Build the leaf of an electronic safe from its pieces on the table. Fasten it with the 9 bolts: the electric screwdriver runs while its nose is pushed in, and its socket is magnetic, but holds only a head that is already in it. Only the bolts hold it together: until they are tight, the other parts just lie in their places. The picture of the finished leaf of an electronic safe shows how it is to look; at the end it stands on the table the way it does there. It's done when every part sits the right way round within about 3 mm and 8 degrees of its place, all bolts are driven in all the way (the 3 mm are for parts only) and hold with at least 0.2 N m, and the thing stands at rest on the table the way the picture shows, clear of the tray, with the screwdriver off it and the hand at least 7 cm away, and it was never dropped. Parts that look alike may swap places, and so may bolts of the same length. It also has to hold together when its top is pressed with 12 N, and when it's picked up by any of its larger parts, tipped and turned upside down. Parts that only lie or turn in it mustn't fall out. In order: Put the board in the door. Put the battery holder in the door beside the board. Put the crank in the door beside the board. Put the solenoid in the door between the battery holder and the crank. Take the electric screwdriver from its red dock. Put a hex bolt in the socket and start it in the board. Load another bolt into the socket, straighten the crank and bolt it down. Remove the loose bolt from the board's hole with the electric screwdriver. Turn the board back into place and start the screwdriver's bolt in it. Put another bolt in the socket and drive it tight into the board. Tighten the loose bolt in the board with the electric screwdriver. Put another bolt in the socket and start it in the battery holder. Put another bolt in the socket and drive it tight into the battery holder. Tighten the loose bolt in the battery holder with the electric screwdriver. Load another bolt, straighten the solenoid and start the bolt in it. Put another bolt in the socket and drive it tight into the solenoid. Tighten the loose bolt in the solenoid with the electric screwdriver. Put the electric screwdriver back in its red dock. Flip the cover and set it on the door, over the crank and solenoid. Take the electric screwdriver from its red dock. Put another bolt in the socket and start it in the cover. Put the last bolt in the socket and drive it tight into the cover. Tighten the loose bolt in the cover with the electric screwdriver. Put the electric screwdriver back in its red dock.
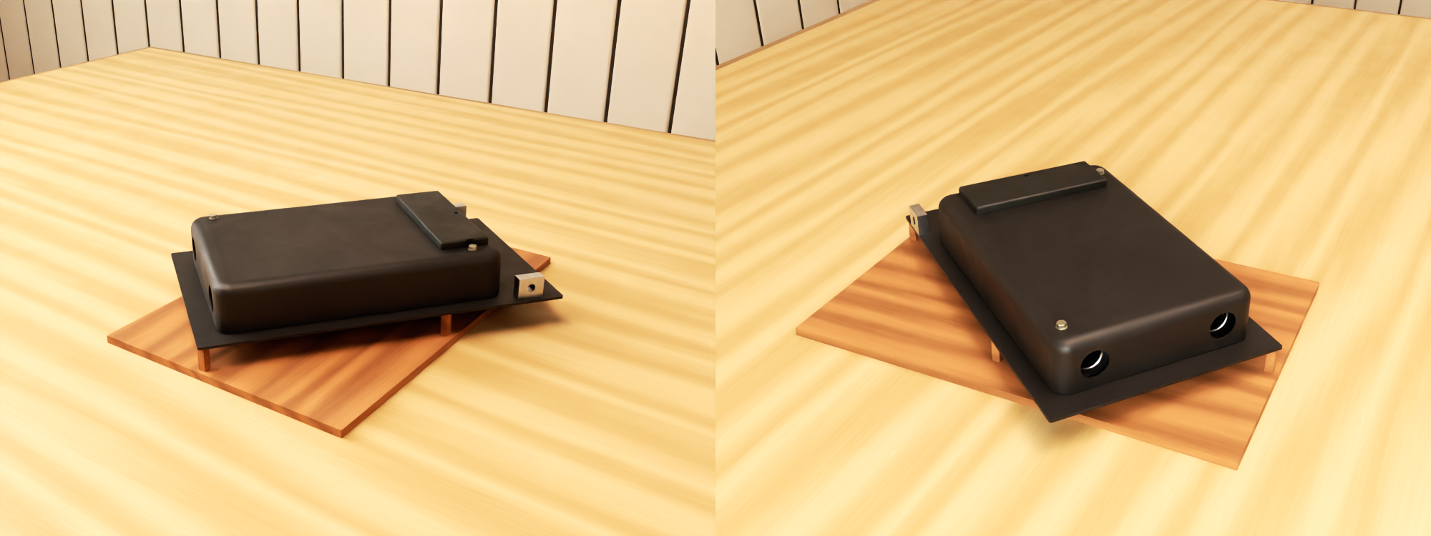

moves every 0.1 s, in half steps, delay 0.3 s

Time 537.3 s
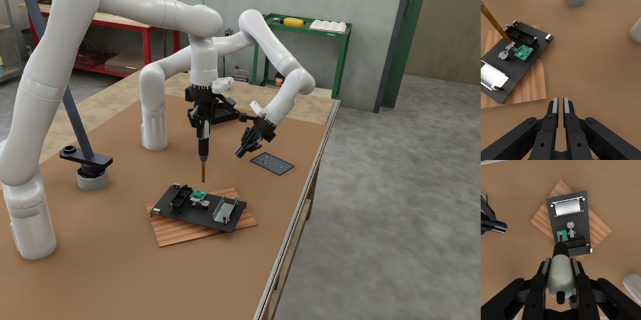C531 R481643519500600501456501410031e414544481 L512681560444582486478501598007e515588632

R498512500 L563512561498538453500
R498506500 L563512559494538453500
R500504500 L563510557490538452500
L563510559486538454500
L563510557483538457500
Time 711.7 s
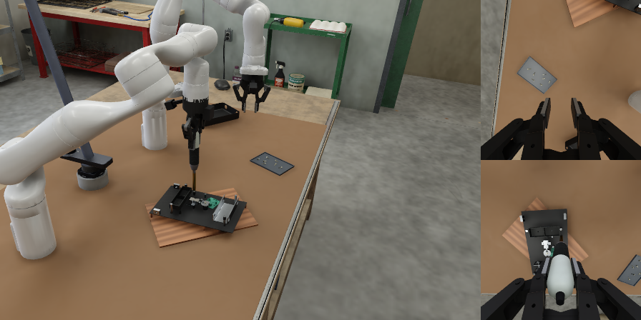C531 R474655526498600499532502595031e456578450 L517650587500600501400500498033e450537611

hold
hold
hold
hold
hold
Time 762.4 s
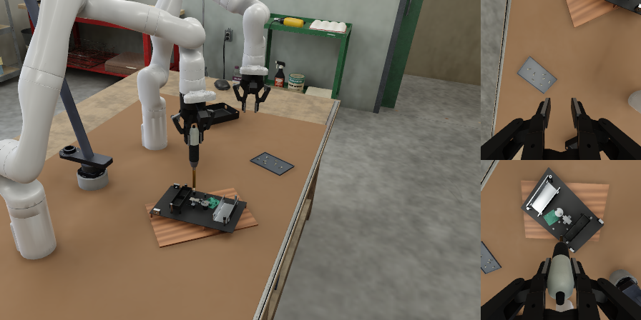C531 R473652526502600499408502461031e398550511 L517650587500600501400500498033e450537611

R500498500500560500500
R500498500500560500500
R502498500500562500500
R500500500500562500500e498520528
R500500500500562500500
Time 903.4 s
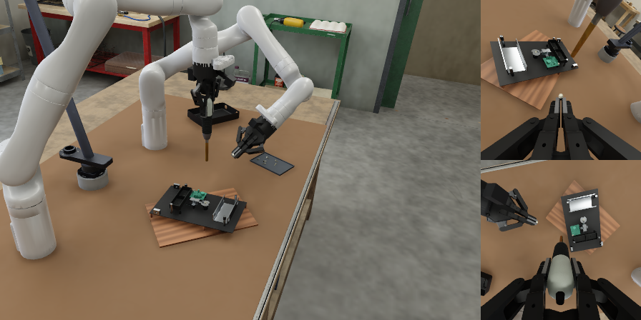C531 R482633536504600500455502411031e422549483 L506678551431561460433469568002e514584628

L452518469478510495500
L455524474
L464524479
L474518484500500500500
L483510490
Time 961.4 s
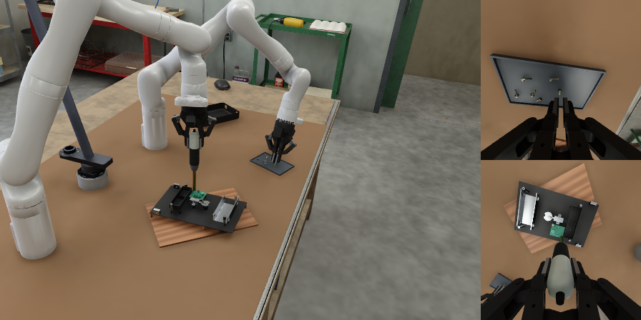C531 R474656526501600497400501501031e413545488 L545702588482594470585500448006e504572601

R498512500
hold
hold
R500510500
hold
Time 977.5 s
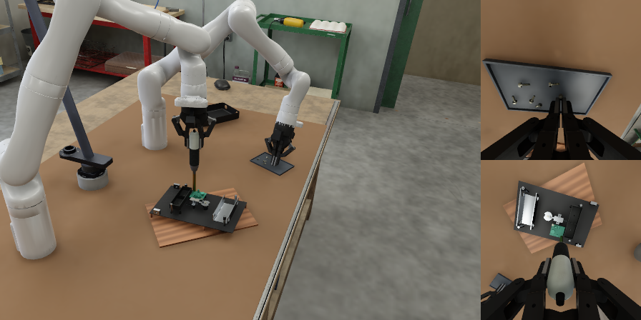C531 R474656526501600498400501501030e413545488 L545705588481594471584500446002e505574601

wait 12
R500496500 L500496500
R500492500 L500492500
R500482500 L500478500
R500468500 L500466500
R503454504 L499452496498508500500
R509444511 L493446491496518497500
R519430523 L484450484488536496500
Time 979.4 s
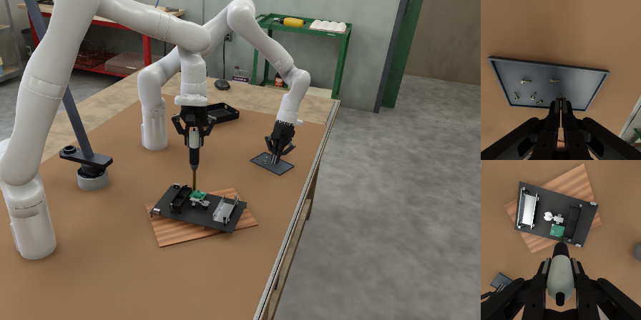C531 R474654526502600498400502501030e412545487 L544702589482594471584500446002e505573601

R528426532500500500500 L475458476483552494500
R530436534 L467474473479562493500e498490542
R528450532 L466482469475566491500e505496565
R523468527 L467490473475566491500e514504578
R516482518 L467490471473564490500e515512583
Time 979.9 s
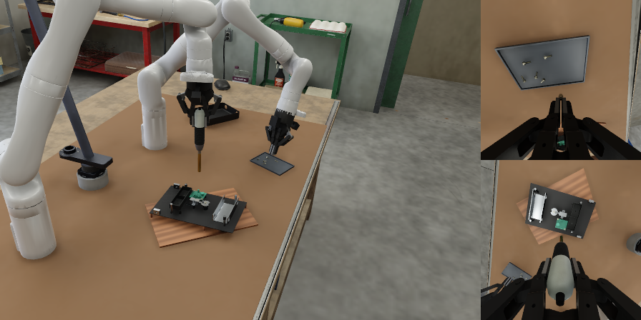C531 R478637531502600498400502501030e412546488 L540690585476592469564490424002e500567604

R509496511500500498500 L467488471471564490500e517516573
R505502507 L469488472469562490500
R502506502 L469488472469560490500
R500508500 L467490471469558490500
R500506498 L469488472467556490500
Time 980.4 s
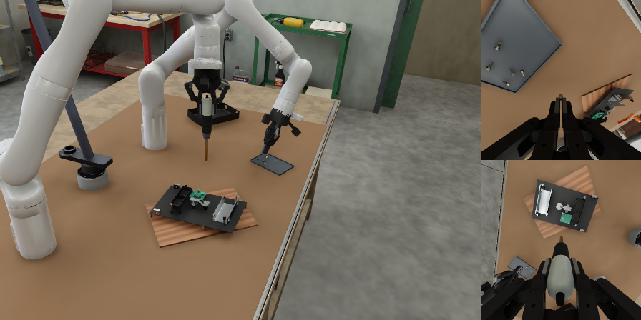C531 R482632536502600498400502501030e417549493 L532687577465587465509466406002e502568622

R500502500 L471488474465556489500
L471490474463556489500
R500500500 L467490471463554487500
L467490471461552487500
L467490471459554487500
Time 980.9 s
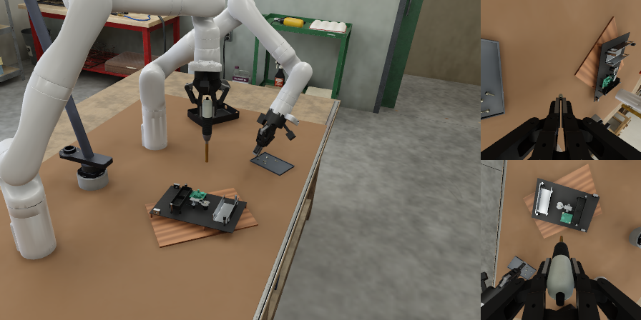C531 R482634536502600498400502501030e417549493 L524684570454580462459443429002e505572629

L469488474457554486500
L467488471455552486500
L467488471455550486500
L467490471453550486500
L468488469452550484500
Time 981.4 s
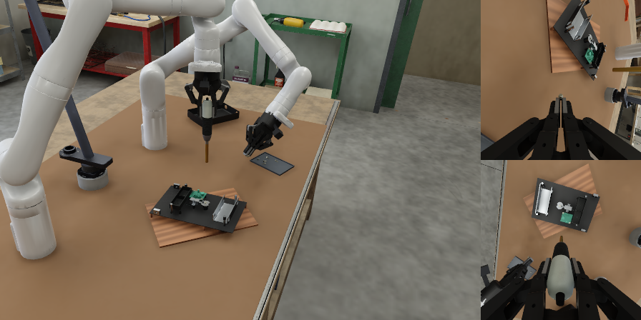C531 R482634536502600498400502501030e417549493 L516681562445573459427434482002e509578635

L467488471452548484500
L467488471450546483500
L465488471448546483500
L465488471448544485500
L462492469448542485500e524562515
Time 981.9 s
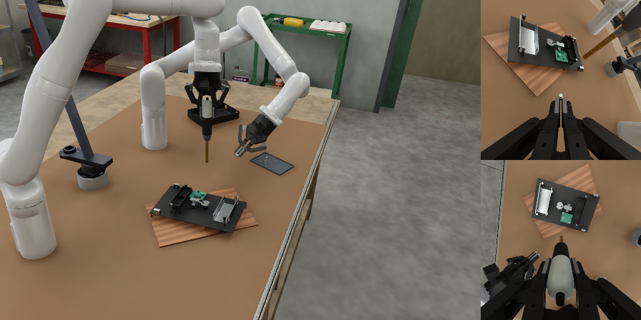C531 R482634536502600498400502501030e417549493 L508678554436564457423452542002e513587640

L460498466450538485500
L456506466461528489500
L456516468475518493500
L455522472488508496500
L463524477
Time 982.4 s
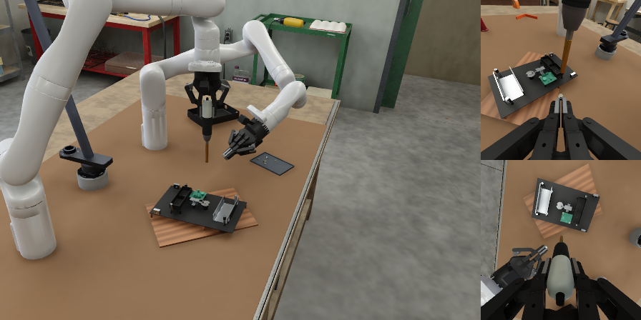C531 R482634536502600498400502501030e417549493 L498677546428554455443492582002e519601645

L472520484
L481514489
L491508493
L494502497
L498502500
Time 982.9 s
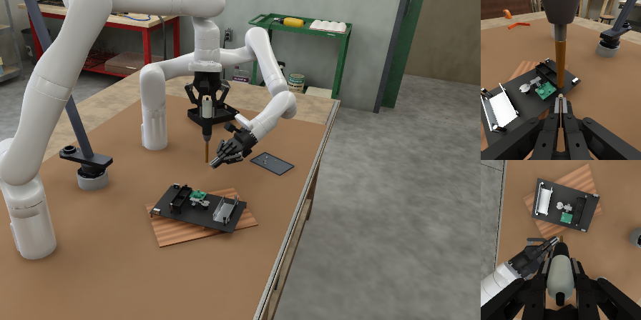C531 R482634536502600498400502501030e417549493 L489682540427552455447499585002e522607642

L500500500
hold
hold
L500500500500502498500
hold
hold
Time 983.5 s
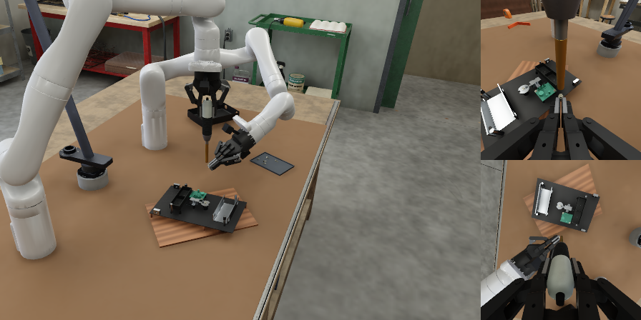C531 R482634536502600498400502501030e417549493 L488683539427552455447499585002e522607642

hold
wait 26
R502500502
R505504505
R507506505
R505506505
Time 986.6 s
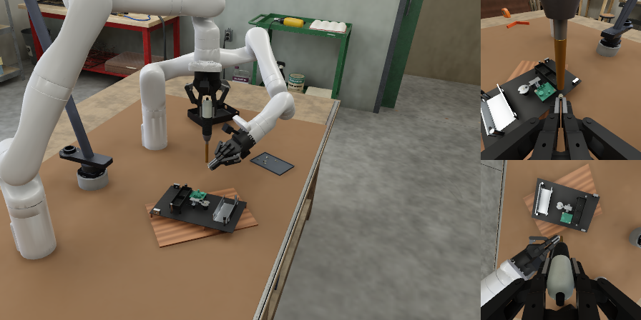C531 R482634536502600498400502501030e417549493 L488683539427553456448500585002e522607642

R504504503 L500498500
R502504502
R500504500
R500502500
R500502498
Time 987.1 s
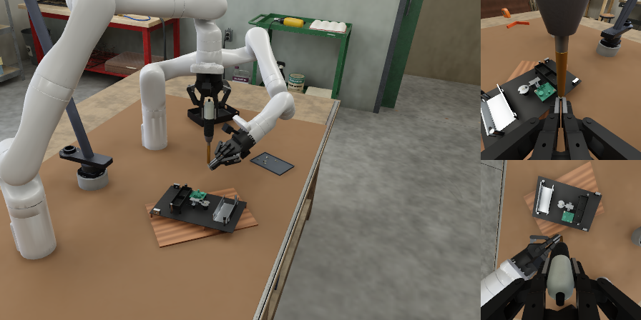C531 R484636537502600498400502501030e418550494 L488682539427553456448500585002e522607642

R500504498
hold
R500498500 L500498500
hold
hold
hold
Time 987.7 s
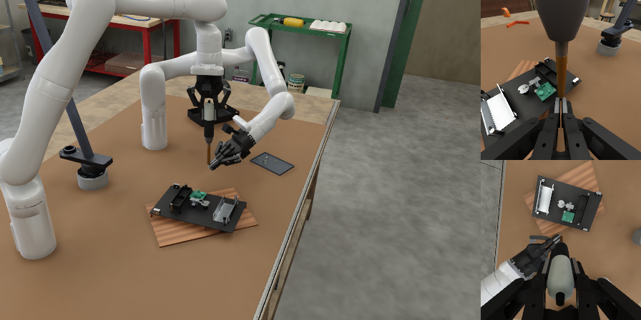C531 R484636537502600498400502501030e418550494 L488683539428553456448500585002e522607641

hold
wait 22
R500498500500496500500
R500498500502482500500
R500500500502470500500
R500500500500464500500
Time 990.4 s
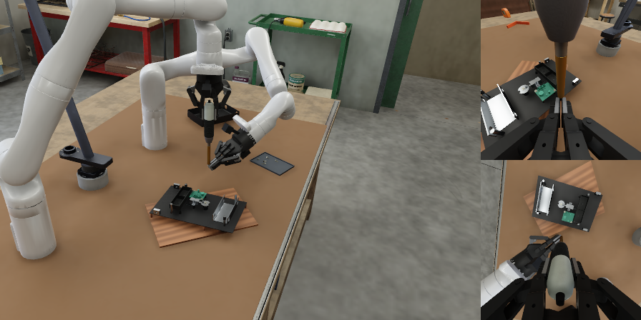C531 R484636537502600498400502501030e419550494 L488682539427553456448500585002e522607641

R498500500500464500500
R498498500500464500500
R500498498502464502500
R500500500500464502500
R500500500500464500500
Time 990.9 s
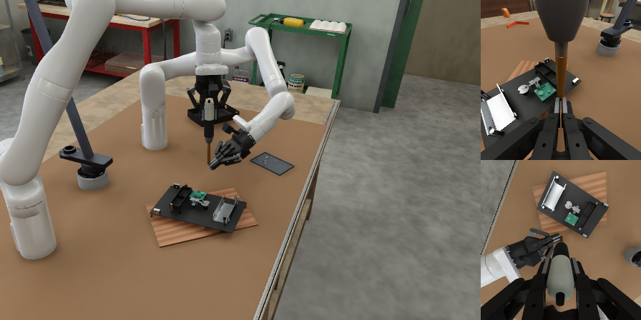C531 R484636537503600498404503473030e419550492 L488683539427553456448500585002e522607641

R498500500500464500500
R500498498500464500500
R500498498502464502500
R500498500500464502500
R500500500500464500500
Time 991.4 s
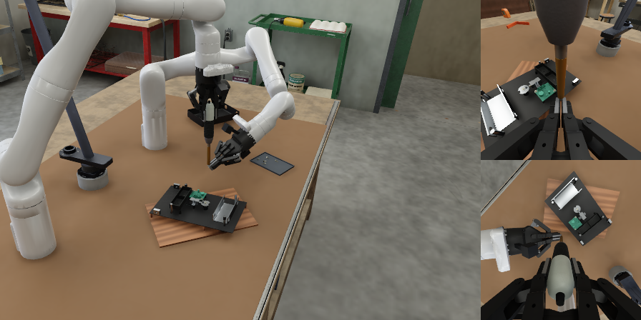C531 R484637537504600499418502443030e419549490 L488682539427553456448500585002e522607641

R500500500500464500500
R500500498500464502500
R500502500500464502500
R498502500500470500500
hold
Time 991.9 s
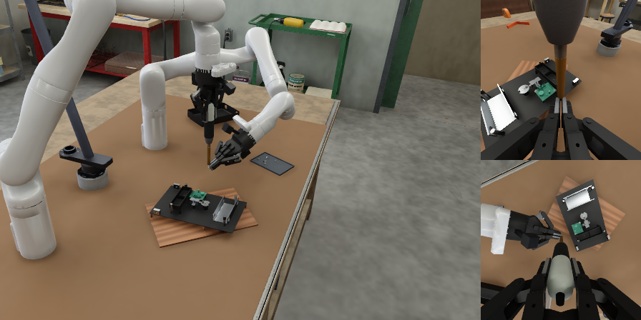C531 R484637537503600501441502419030e420549488 L488682539427553456448500585002e522607642

hold
hold
hold
Re495500509
hold
hold
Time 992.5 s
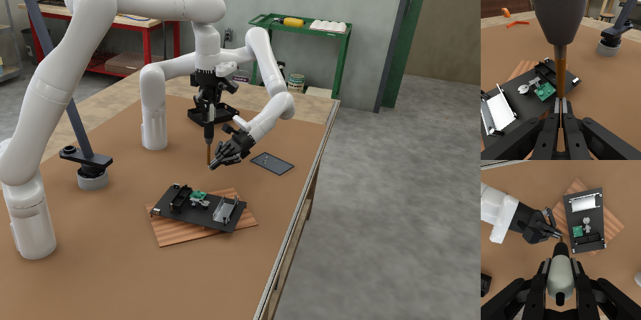C531 R484637537503600501455502411030e421549486 L488683539427553456448500585002e522607641

hold
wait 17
L500500500500500500514
L500500500500500500505
hold
hold
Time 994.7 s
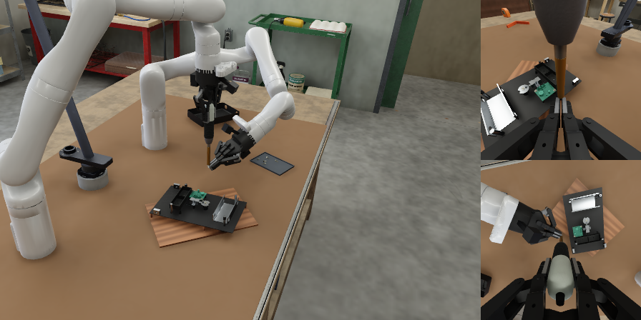C531 R484637537503600501455502411030e420549487 L488683539427553456448500585002e522607641

hold
hold
hold
L500500500
hold
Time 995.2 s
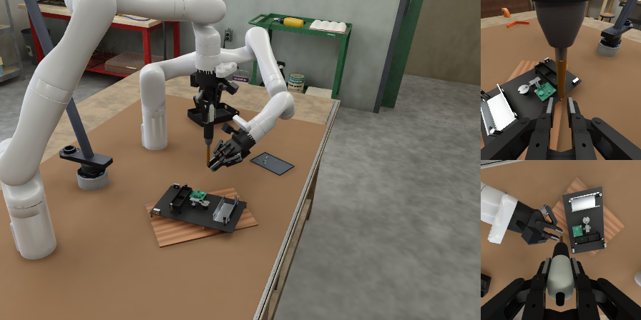C531 R484637537503600501455502411030e421549487 L488683539428553456448500585020e522607641

hold
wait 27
R500496500 L504498503
R500494500 L509494505
R500492500 L519486511
R497492496 L528482518500502498500
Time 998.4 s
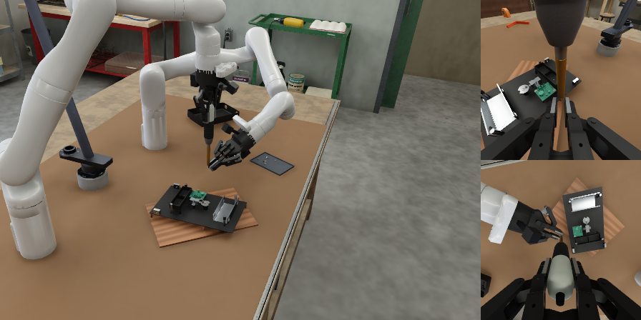C531 R484637537503600501455502411030e421549487 L488683539427553456448500585011e522607641

R489494489 L542482530503506492500
R479500479 L551486539508514487503
R464510467 L558494548511522477500
R453516455 L557504554514530468496
R446524448 L561508559515534460500
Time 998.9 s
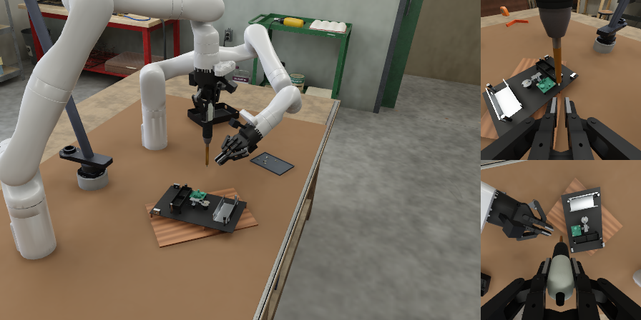C531 R482636535503600501455502411030e419548487 L495679544428556458450500587011e521604643

R446526450500498502500 L561512560516538458500
R453532457 L561514560514540455500
R464534467 L561514560510540455500
R477534479 L563514561506540452500
R489530489 L565514561504538452500
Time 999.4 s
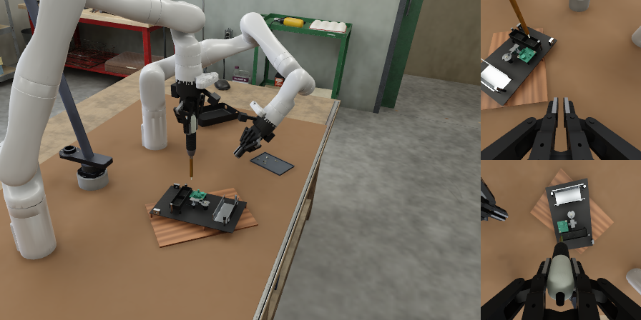C531 R470642524503600501456502410030e408542478 L511680559442580485476501597008e517593635

R496520497498500500500 L565512557500538454500
R498514500 L563512557496538453500
R500508502 L561512559492538453500
L561510557490538454500
R500502500 L561510557486538456500e450476584
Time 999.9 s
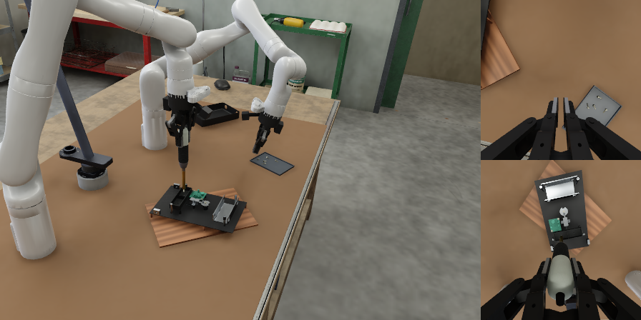C531 R466650520503600500456502410030e406540476 L527684574477597502511501599008e510580636

R500500500 L559512556483536457500
L556514552481534459500
L547518543482530465500
L534524533485524476500
L522532519490516485500
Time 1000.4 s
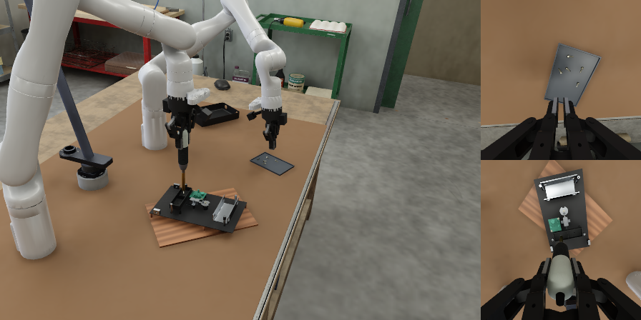C531 R466652520502600500456501410030e406541476 L542687589515599493543500590008e498572654

L511540510493508491500
L502544502
L500542502
L500534498
L498524500e513512496
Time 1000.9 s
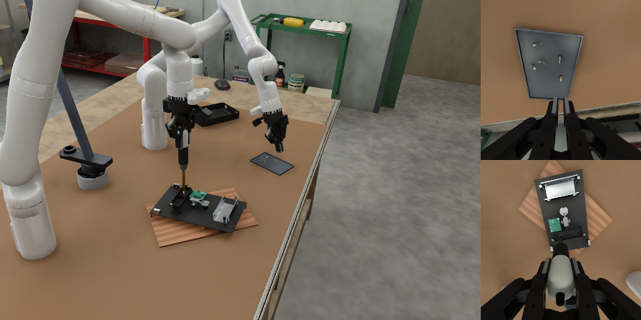C531 R466651520503600500456501410030e406541476 L549695596529594480557500582008e493577668

L500514500
hold
L500502500
hold
hold
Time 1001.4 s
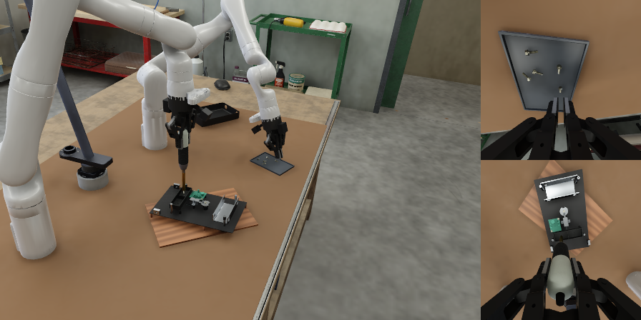C531 R466651520503600500456501410030e406541476 L549702595529594480557500582008e496580668

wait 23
R502502500
R502504500
R502506500
R500504500
R500504500
R500504500
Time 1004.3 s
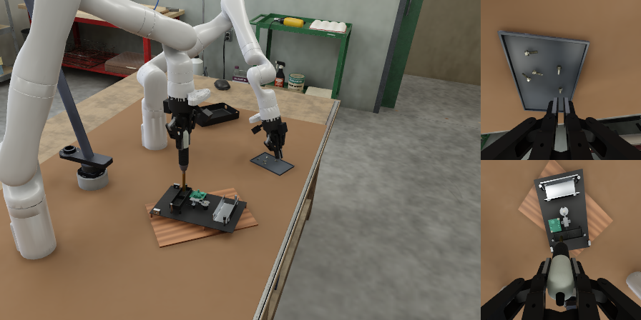C531 R466652520502600500456501410030e407541477 L549702596529594480557500582008e497580668

R500502500
R500502500
R500502500
R500502500
R500502500
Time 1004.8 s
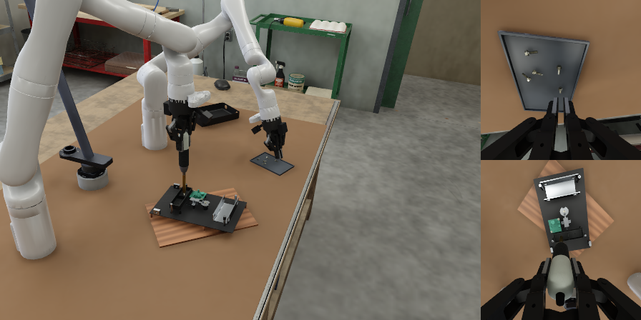C531 R466654520502600500456501410030e407541477 L549702596529594480557500582008e497580668

R500502500
R500504500
R500504500
R500498500
hold
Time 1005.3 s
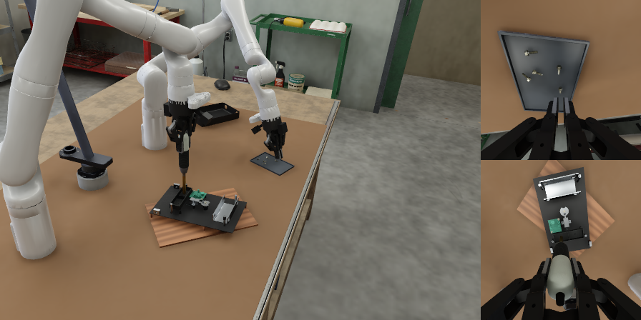C531 R466655520502600500456501410030e408541477 L549702596529594480557500582008e497580668

hold
hold
hold
hold
hold
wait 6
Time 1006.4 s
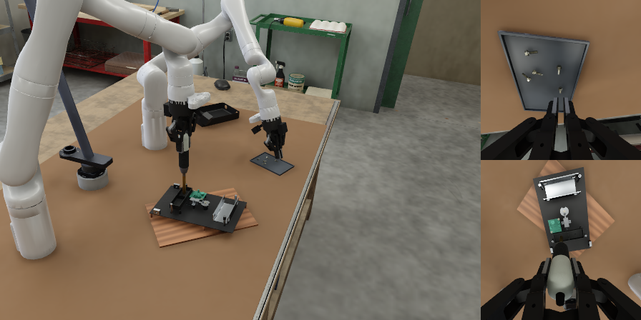C531 R466655520502600500456501410030e408541477 L549702596529594480557500582008e497580668

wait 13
R500500500
R500504498
R500506498
R500508498
R500512500
R500512500
hold
R500510500
hold
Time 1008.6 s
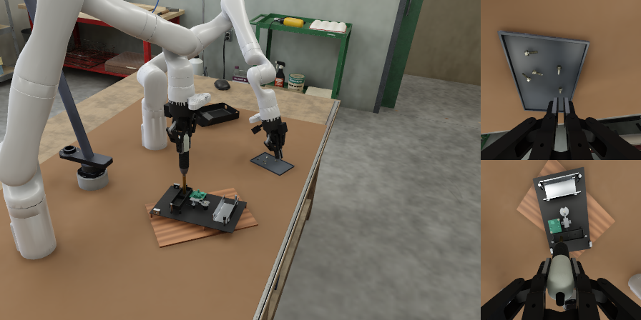C531 R466655520502600500456501410030e408541477 L549702596529594480557500582008e497580668

hold
hold
hold
hold
hold
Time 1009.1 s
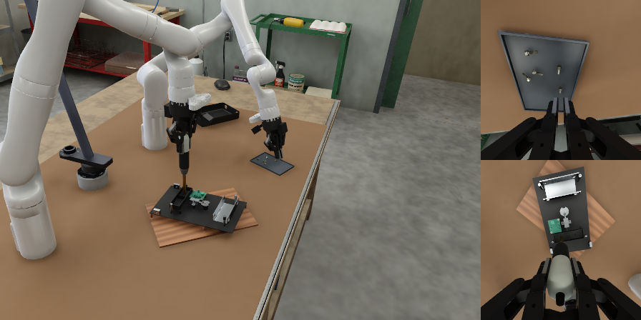C531 R467656520502600500456501410030e408541477 L549702596529594480557500582008e497580668

hold
hold
hold
R500504498
R500502498
